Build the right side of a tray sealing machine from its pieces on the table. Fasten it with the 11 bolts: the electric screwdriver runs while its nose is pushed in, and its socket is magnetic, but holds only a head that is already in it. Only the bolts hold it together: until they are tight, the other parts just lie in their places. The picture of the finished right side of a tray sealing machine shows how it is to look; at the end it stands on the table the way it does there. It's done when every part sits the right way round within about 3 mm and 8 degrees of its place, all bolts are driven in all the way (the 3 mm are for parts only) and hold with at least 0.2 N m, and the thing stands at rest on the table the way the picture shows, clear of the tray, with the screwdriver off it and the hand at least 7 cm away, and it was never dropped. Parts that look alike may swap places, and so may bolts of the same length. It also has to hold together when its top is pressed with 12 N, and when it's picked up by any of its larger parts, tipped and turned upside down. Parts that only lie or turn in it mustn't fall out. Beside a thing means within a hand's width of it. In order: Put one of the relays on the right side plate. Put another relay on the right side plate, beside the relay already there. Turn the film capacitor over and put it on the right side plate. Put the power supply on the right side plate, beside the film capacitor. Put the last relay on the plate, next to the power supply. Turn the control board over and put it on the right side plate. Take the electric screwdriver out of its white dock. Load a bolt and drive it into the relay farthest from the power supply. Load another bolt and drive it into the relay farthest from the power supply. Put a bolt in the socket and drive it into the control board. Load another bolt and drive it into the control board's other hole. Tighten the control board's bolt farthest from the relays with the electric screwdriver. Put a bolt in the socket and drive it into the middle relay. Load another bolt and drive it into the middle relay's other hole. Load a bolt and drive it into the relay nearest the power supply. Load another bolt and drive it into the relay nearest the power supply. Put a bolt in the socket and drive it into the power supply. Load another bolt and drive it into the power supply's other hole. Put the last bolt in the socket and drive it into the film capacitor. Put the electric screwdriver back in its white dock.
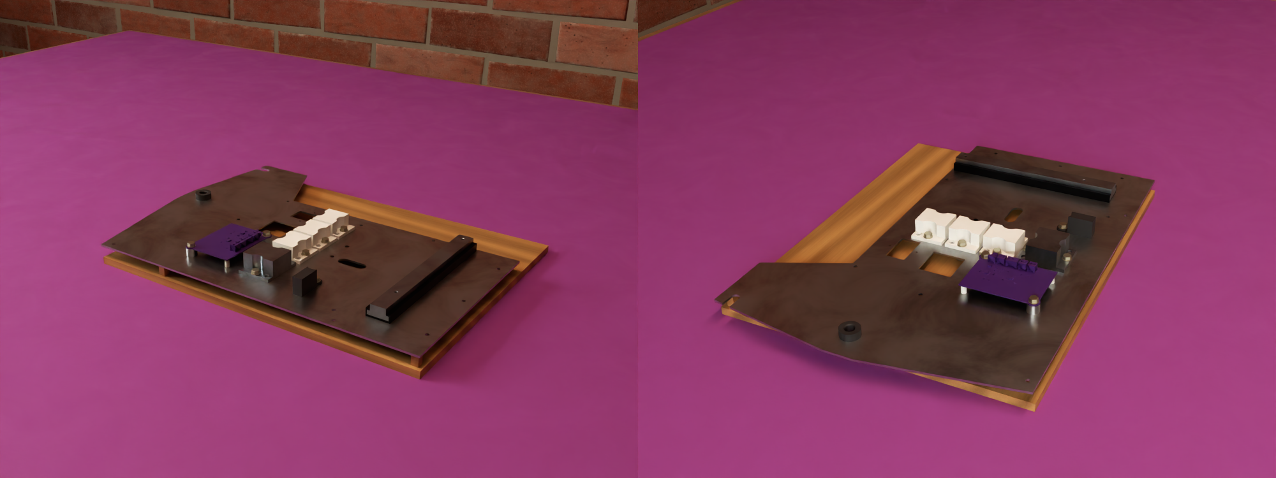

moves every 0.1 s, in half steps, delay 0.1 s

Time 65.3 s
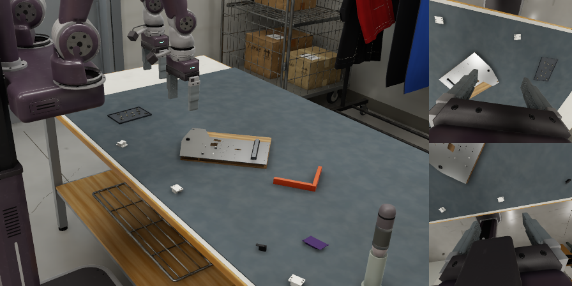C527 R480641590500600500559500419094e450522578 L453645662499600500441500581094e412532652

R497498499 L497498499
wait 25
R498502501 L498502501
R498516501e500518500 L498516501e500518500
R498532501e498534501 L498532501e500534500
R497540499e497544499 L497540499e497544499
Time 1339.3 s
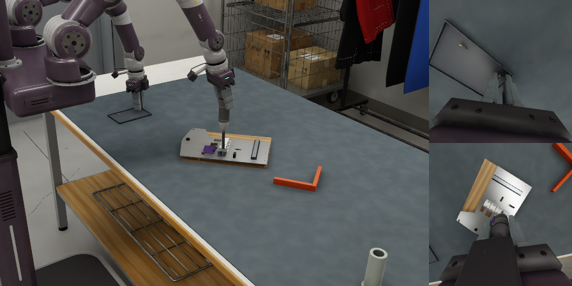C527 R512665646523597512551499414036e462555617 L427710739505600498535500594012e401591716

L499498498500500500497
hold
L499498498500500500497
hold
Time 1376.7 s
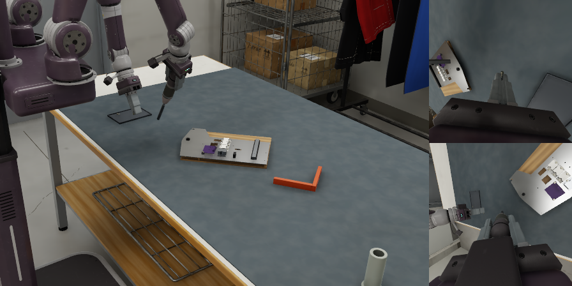C527 R468651657486585550567545441036e446543609 L432695693532588465436548560002e401577703

L517496475468450512500
L517496475468450512500
L518496476469452514500
L515496475467452515500
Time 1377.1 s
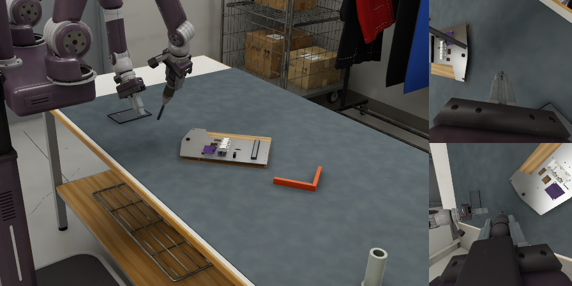C527 R468651657486585550567545441036e446543609 L437695687539582457413548513002e404580704

R497496499 L515496475465452516500
L515496475464454517500
L517496475464454517500
L518496476464456519500
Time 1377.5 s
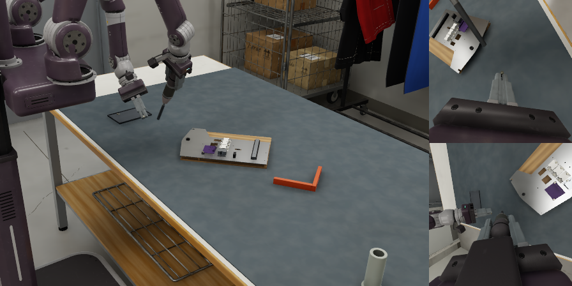C527 R468651657486585550567545441036e446542609 L441695682544576452410536475002e405582704

L518494476464458519500
L516494477464458519500
L517498475468464517500
L520506471475474514500
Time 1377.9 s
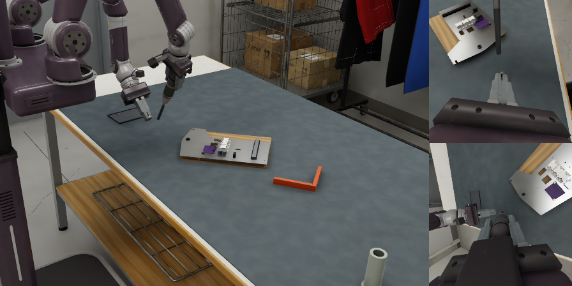C527 R468651657486585550567545441036e446542609 L445694677549569447421511440002e408585703

L521512473483482510500
L515516475
L508512483
hold
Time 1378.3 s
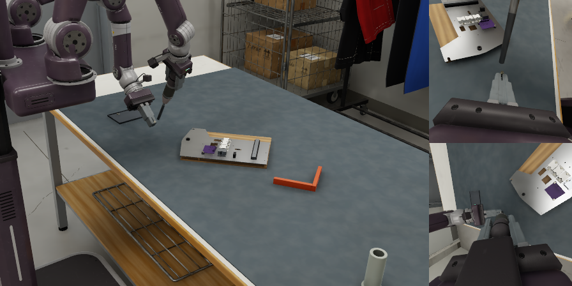C527 R468651657486585550567545441036e446542609 L449697672551567445427499432002e411590700

hold
hold
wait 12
R495498498
R488502497
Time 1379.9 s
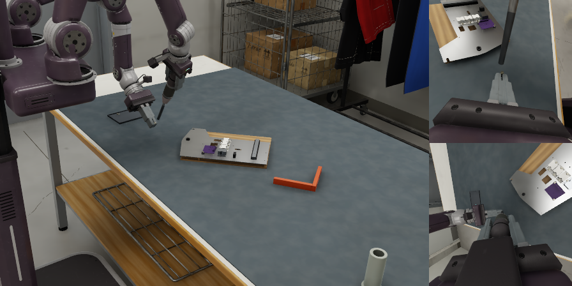C527 R468651657486585550567545441036e446543609 L449697672551567445427500432002e411590699

R483506497
R487508500501500502500
R490506502
R495504503
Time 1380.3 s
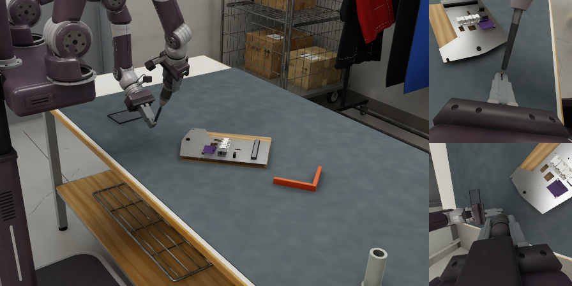C527 R466654657486585550567546441036e446544609 L449697672551567445427500432002e411590699

R496504502
R496502500
hold
hold
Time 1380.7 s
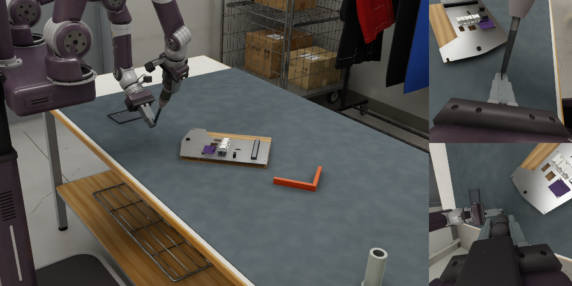C527 R466655657486585550567546441036e446545610 L449697672551567445427500432002e411590699

R497496499
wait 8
R499494498
R502492499
hold
R498498501
